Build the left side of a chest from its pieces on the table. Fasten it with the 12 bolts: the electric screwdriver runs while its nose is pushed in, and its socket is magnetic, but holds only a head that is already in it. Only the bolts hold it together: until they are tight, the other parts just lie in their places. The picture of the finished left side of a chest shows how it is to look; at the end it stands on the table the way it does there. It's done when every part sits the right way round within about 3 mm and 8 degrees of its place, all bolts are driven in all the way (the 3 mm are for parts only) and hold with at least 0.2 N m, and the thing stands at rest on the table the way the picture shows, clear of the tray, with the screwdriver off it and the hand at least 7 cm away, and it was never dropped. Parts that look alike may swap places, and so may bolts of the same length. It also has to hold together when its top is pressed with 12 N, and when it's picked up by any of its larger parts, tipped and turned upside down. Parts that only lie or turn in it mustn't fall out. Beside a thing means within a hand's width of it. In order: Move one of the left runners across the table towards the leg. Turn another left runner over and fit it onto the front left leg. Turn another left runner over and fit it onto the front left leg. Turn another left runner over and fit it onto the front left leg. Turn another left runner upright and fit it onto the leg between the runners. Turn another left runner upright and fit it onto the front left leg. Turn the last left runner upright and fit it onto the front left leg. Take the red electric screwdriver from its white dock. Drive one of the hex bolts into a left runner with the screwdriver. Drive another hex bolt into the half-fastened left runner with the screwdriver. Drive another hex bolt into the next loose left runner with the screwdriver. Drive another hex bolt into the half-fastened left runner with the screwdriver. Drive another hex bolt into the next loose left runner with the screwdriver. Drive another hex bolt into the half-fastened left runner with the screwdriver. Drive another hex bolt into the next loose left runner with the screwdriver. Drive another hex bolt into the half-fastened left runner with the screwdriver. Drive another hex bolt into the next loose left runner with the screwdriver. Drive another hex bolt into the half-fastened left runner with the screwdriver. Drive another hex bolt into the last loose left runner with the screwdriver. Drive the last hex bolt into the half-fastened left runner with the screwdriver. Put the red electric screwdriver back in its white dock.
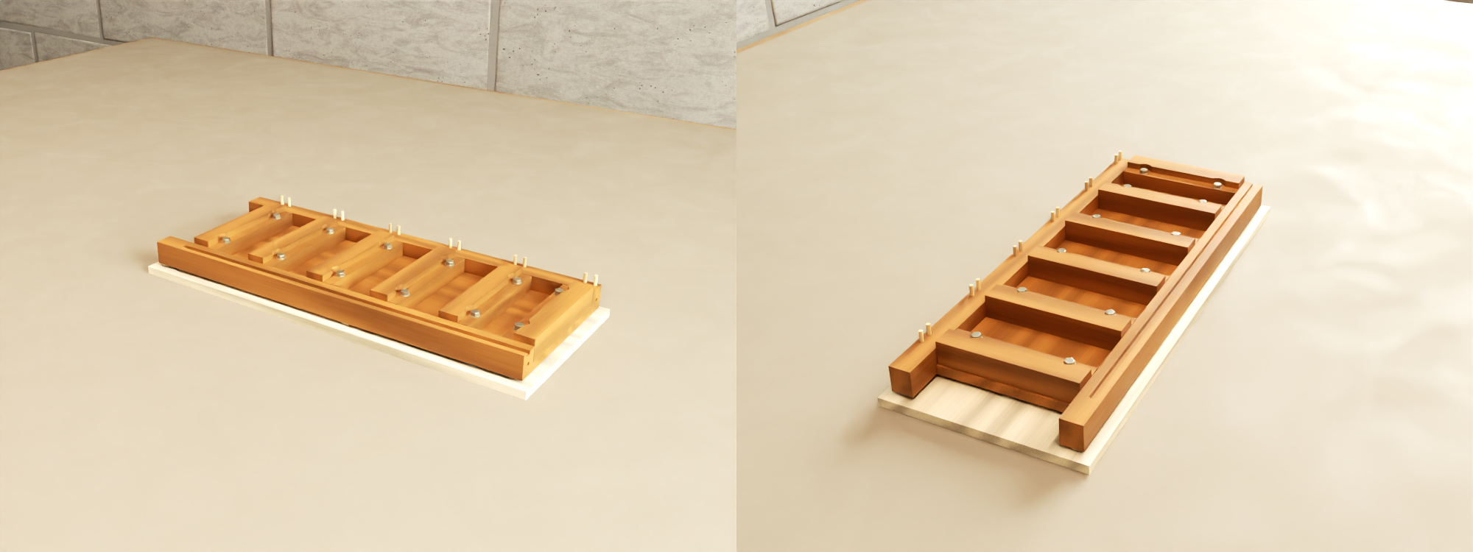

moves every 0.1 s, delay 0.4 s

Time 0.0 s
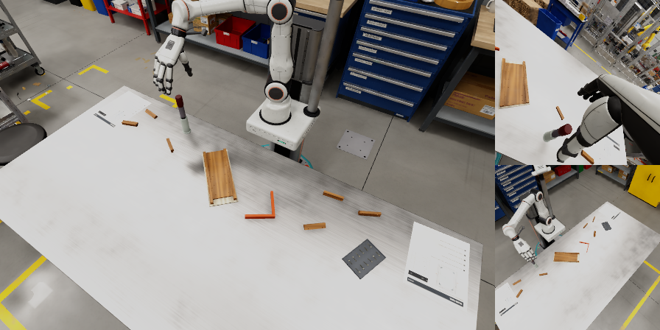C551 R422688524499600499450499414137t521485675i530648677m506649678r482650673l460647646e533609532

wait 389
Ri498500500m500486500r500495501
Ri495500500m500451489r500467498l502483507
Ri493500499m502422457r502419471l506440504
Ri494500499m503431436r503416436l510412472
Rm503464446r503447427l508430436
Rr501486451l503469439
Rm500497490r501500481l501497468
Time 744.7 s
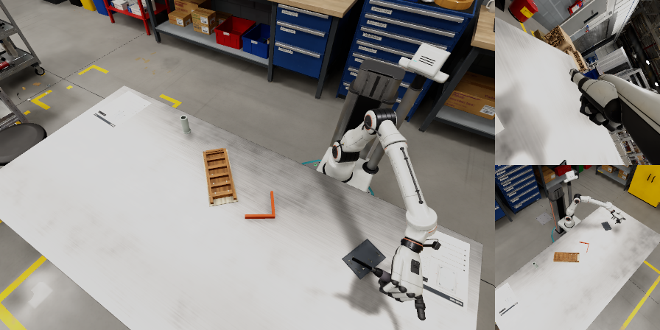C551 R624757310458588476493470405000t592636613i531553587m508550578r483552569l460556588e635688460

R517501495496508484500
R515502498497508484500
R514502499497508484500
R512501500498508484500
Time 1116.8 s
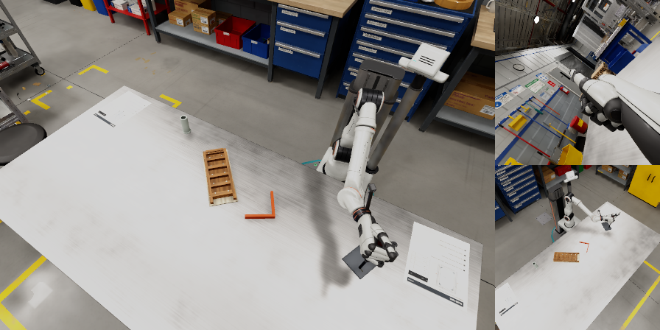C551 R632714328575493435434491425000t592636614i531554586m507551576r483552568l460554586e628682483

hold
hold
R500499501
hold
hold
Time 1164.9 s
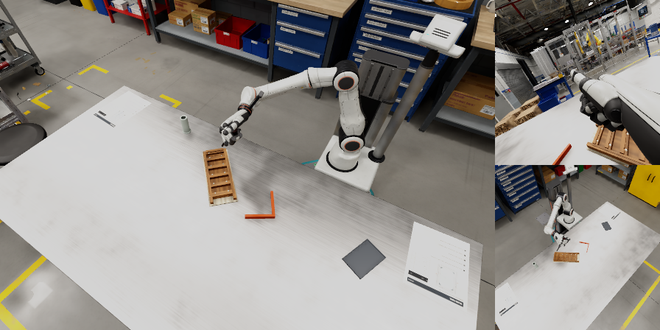C551 R494711440524539411409476465000t592636614i531554586m507551577r483552568l460554586e601661497

R485489515491507496500
R485491516491507496500
R486493518491507496500
R486494519490507496500
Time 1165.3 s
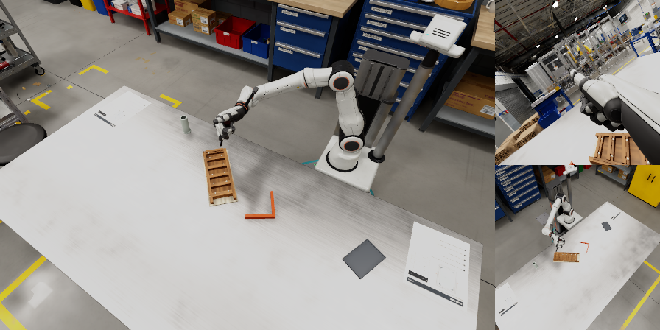C551 R485705446516523404405478479000t592636614i531554586m507551577r483552568l460554586e597663499

R487496518491506496500
R487499518492506495500
R489501515493505496500
R491504510495503497500
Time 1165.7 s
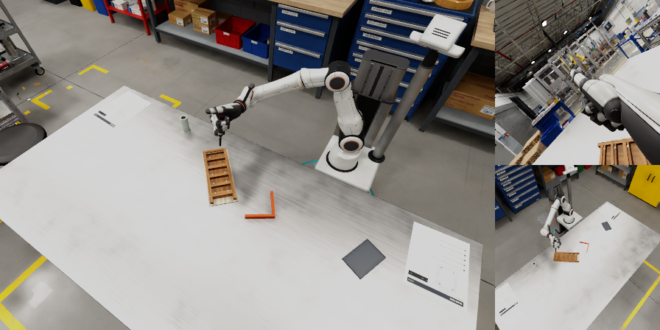C551 R477701453508507401402482491000t592636614i531554586m507551577r483552568l460554586e595664501

R494506504498502498500
R497506501
R500503500501501499500
hold
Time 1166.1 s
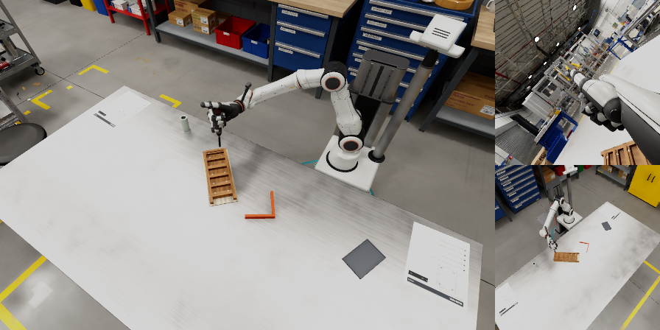C551 R471701461500494400401488500000t592636614i531554586m507551577r483552568l460554585e591666503

hold
R501499500502500500500
hold
hold
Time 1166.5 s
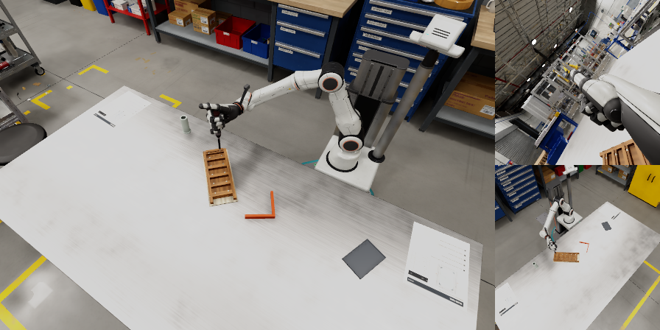C551 R469703462498492400400491502000t592636614i531554586m507551577r483552568l460554585e589667503

R501498499
hold
hold
hold
hold
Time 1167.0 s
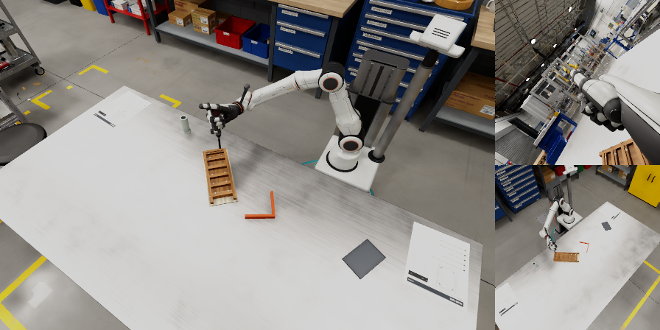C551 R469703462498493400400491502000t592636614i531554586m507551577r483552568l460554585e590667503

hold
hold
hold
hold
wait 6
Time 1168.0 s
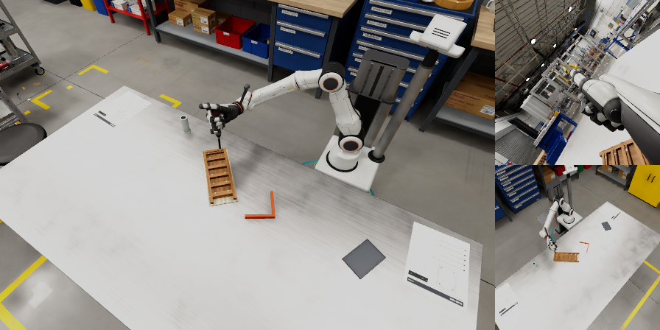C551 R469703462498493400400491502000t592636614i531554586m507551577r483552568l460554585e590667503

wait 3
R502501500
R502503501
R501503501
R501501500
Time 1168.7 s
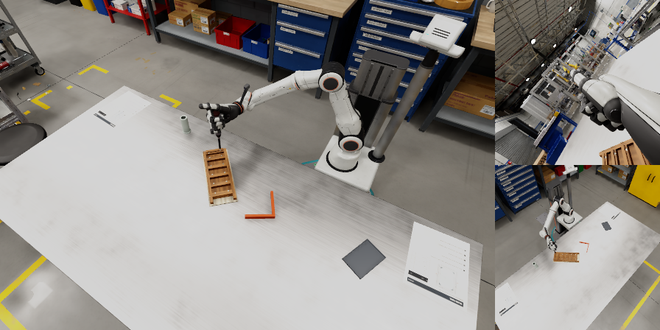C551 R469703462498493400400491502000t592636614i531554586m507551577r483552568l460554585e590667503

R501501499
R501501499
R501501500
R502501500
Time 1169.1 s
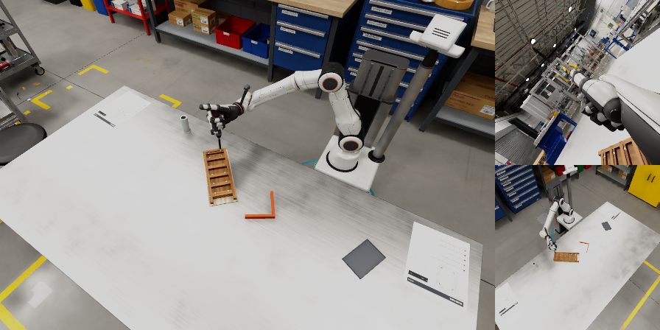C551 R470704462498493400400491502000t592636614i531554586m507551577r483552568l460554585e589667504

hold
R501499500
hold
hold
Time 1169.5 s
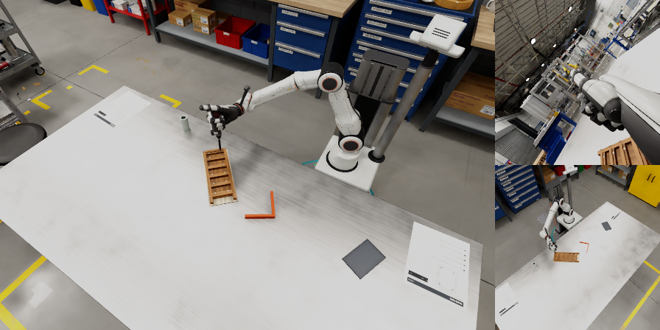C551 R470705462498493400400491502000t592636614i531554586m507551577r483552568l460554586e589667504

hold
hold
hold
hold
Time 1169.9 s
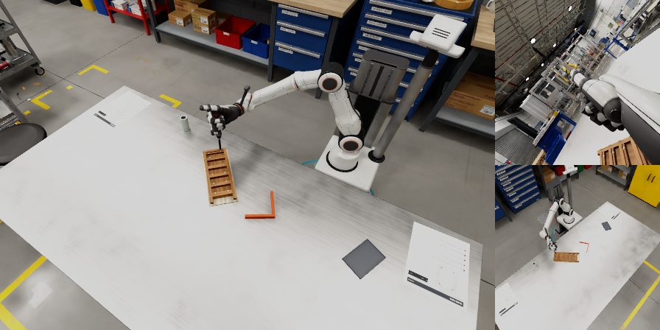C551 R470705462498493400400491502000t592636614i531554586m507551577r483552568l460554586e589667504

hold
hold
hold
hold
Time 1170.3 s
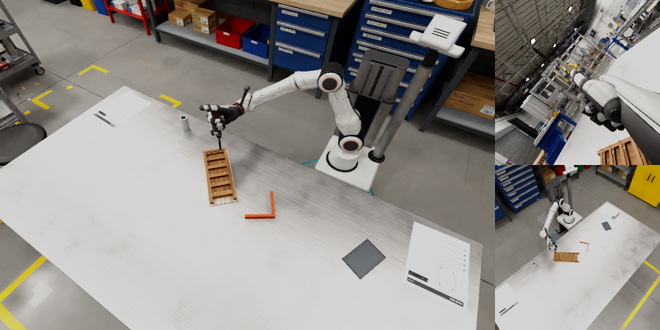C551 R470705462498493400400491502000t592636614i531554586m507551577r483552568l460554585e589667504

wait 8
R501499500
R501500500
hold
R501501500
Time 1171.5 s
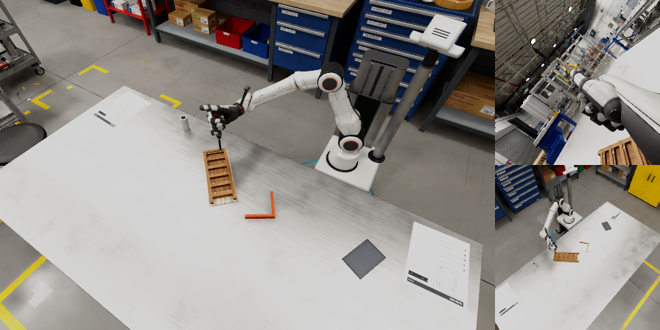C551 R470705462498493400400491502000t592636614i531554586m507551577r483552568l460554585e589667504

R501503499
R501504499
R501504500
hold
hold
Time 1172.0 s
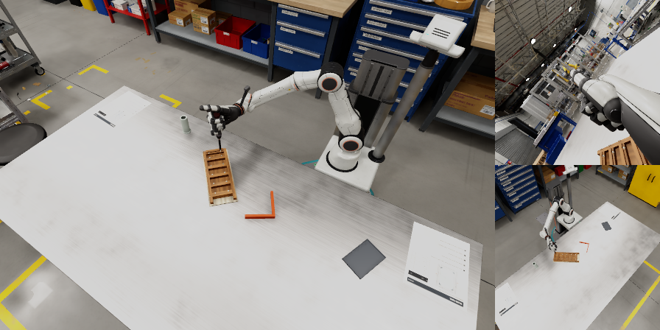C551 R470706462498493400400491502000t592636614i531554586m507551577r483552568l460554586e588668504

hold
hold
hold
hold
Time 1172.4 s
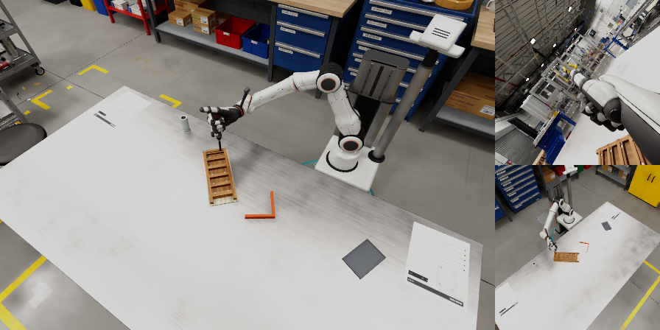C551 R470708462498493400400491502000t592636614i531554586m507551577r483552568l460554585e588668504

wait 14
R501502499
R501504499
R501505498
hold
R501504499
hold
hold
hold
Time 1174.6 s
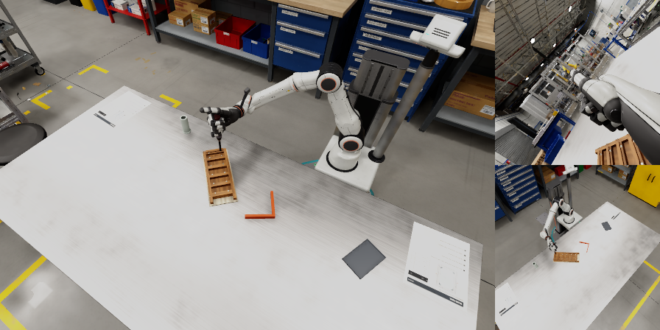C551 R470709462498494400400491502000t592636614i531554586m507551577r483552568l461554586e587668504

hold
hold
R501503500
hold
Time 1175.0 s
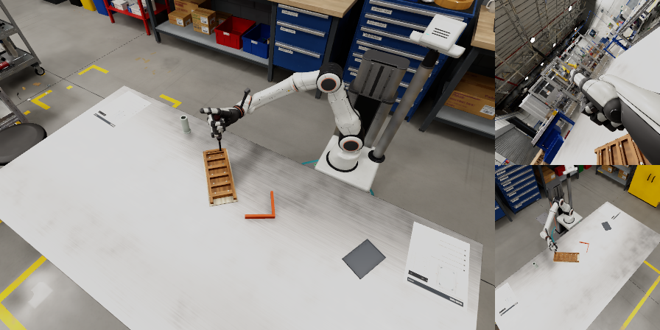C551 R470709461498494400400490502000t592636614i531554586m507551577r483552568l461554586e588668504

hold
R500503500
hold
R501503500
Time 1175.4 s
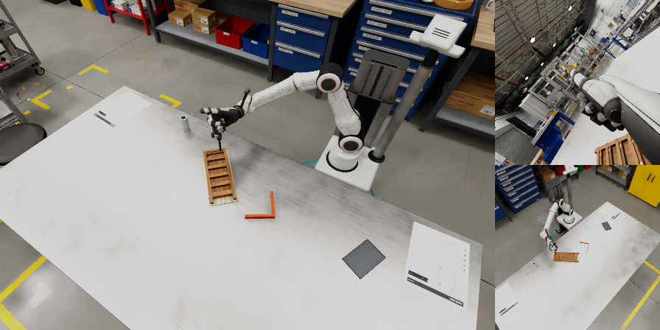C551 R470709461498494400400490502000t592636614i531554586m507551577r483552568l461554586e588668504

hold
R501503500
hold
hold
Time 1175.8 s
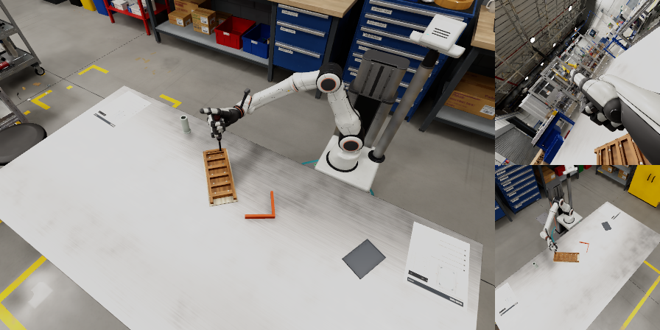C551 R470709461498494400400491502000t592636614i531554586m507551577r483552568l461554586e587668504

R501504500
hold
R500503500
hold
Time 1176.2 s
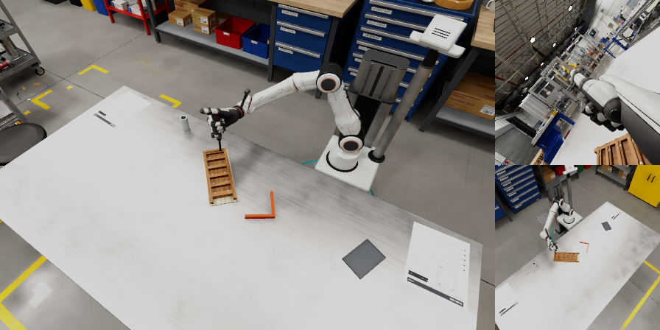C551 R470709461498494400400490502000t592636614i531554586m507551577r483552568l461554586e587668504

hold
R501503500
hold
hold
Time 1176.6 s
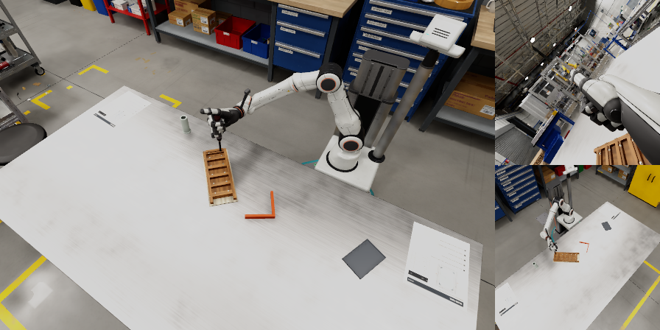C551 R470710461498494400400490502000t592636614i531554586m507551577r483552568l461554586e587668504

R501503500
hold
R501504500
hold
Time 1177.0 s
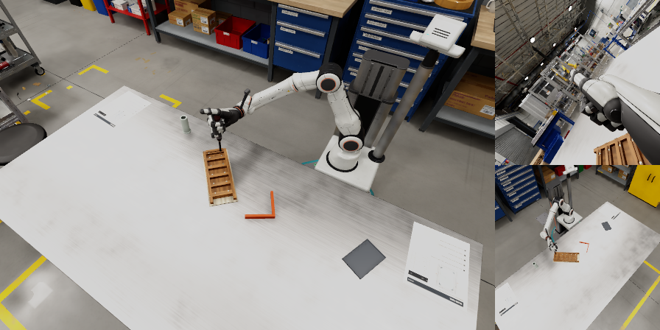C551 R470710461498494400400491502000t592636614i531554586m507551577r483552568l461554586e587668504

R500503500
hold
hold
R501503500
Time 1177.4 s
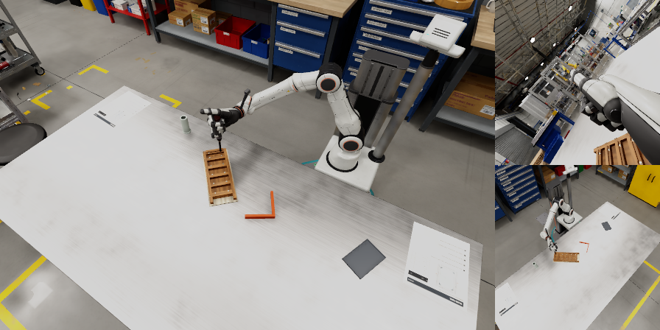C551 R470710461498494400400490502000t592636614i531554586m507551577r483552568l461554586e587668504

R501504500
hold
hold
hold
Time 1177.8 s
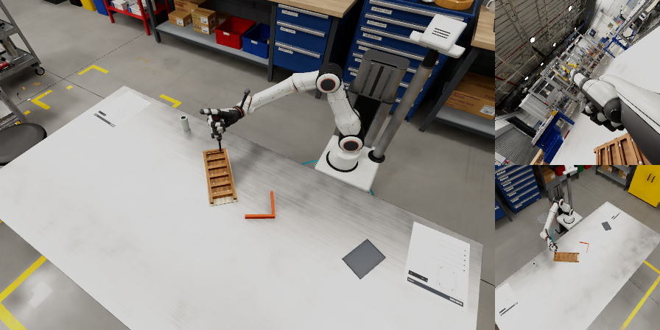C551 R470710461498494400400491502000t592636614i531554586m507551577r483552568l461554586e587668504

hold
hold
hold
R501504500
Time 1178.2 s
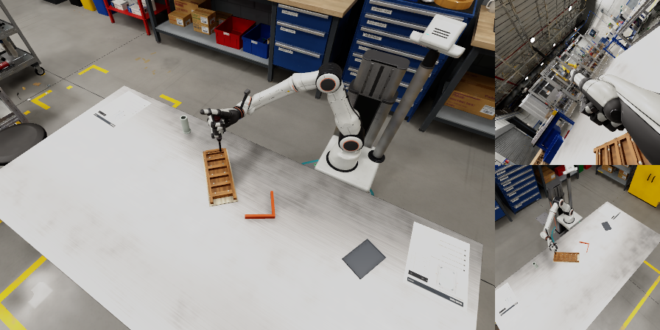C551 R470710461498494400400491502000t592636614i531554586m507551577r483552568l461554586e587668504

hold
hold
hold
hold
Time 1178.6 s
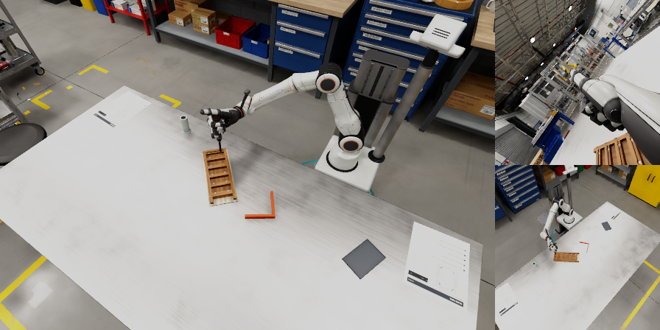C551 R470710461498494400400491502000t592636614i531554586m507551577r483552568l461554586e587668504

hold
hold
hold
hold
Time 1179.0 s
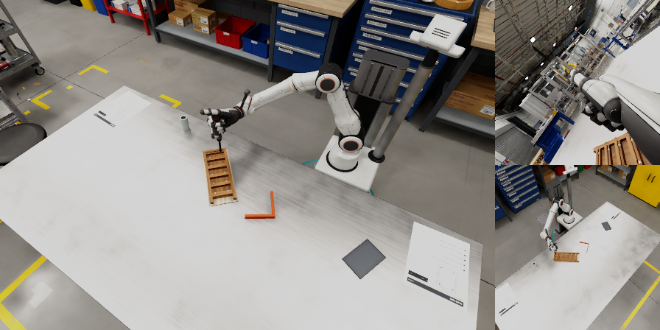C551 R470711461499494400400490502000t592636614i531554585m507551576r483552568l461554586e587668504

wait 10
R501502499
R503500498501500501500
R507501495503500504500
R514505489507500508500
R520509484510500511500
R523512482511499512500
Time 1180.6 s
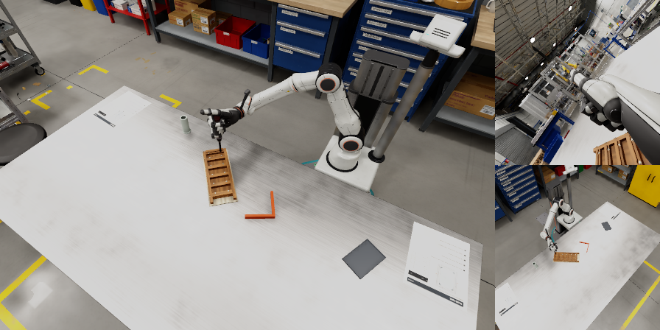C551 R470711461498494400400490502000t592636614i531554586m507551576r483552568l461554586e587668504

R522514482512499513500
R520516482512500513500
R518516483511500512500
R516515486510499510500
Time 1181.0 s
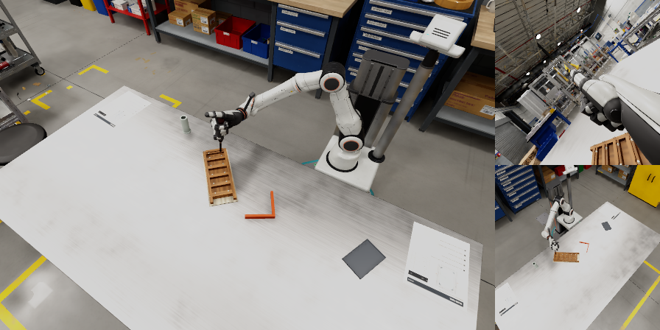C551 R475713457498503400402480501000t592636614i531554585m507551576r483552568l461554586e591666502

R513513490508499508500
R507507494504499505500
R504501498502499502500
R503497499
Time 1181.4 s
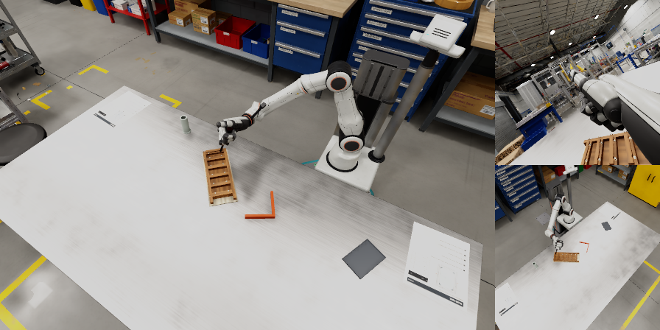C551 R484720449495519402407463497000t592636614i531554585m507551577r483552568l461554586e596664500

R503493498
R504490497
R505488497
R505488496
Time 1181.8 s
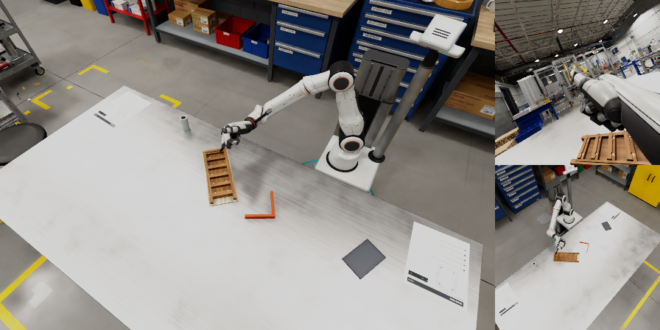C551 R487724446494526404410457494000t592636614i531554586m507551577r483552568l461554586e597663499

R505489496
R503494498
hold
hold
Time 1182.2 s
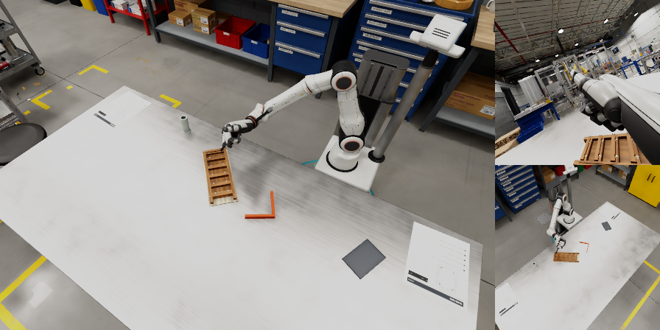C551 R488721444495525403410457494000t592636614i531554586m507551577r483552568l461554586e600662498

hold
hold
hold
hold
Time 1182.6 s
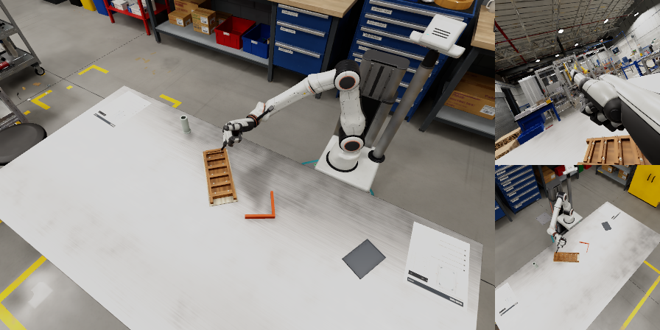C551 R489719443495525403410457493000t592636614i531554586m507551577r483552568l461554586e602661497

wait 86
R500495501
R496488503501501500500
R490483506500503500500
R482483510499505499500
R474485514498506498500
R468484519496508498500
R465482522495509498500
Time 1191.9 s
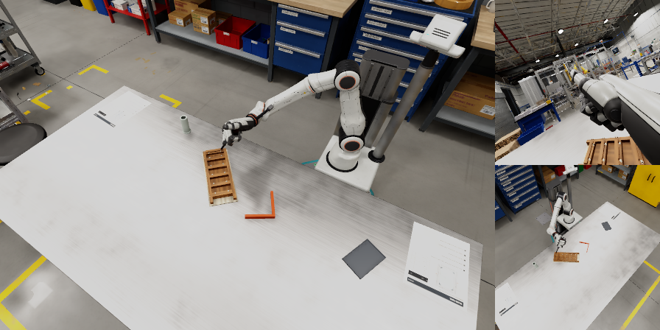C551 R488716444494525403410457494000t592636614i531554586m507551577r483552568l461554586e603661497

R464481525496509498500
R463481526496510498500
R463482527496511497500
R463483527495511497500
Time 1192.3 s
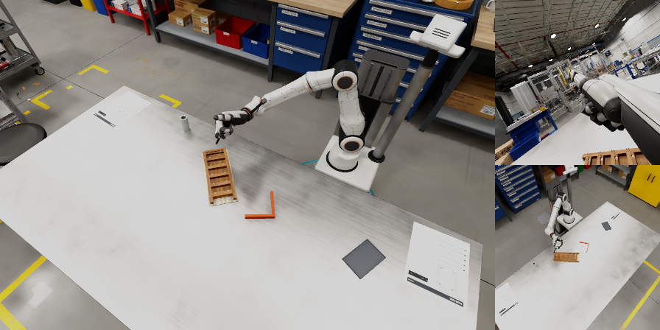C551 R477709450487520403409460504000t592636614i531554586m507551577r483552568l461554586e600662498

R463484528495510497500
R463485528496510497500
R463484528496511498500
R464484528495511498500
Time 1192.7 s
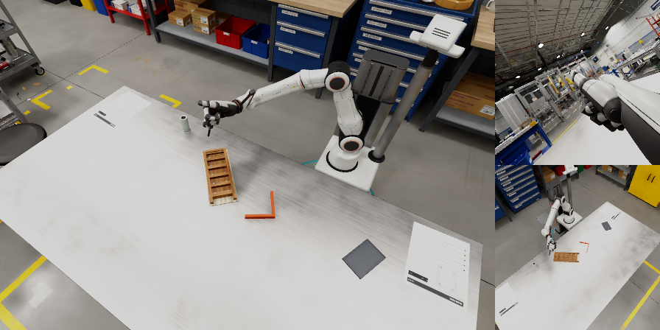C551 R459701462476513404408464518000t592636614i531554586m507551577r483552568l461554586e594665501

R464485528495511497500
R465486529495512496500
R465487529495512497500
R465487530495511497500
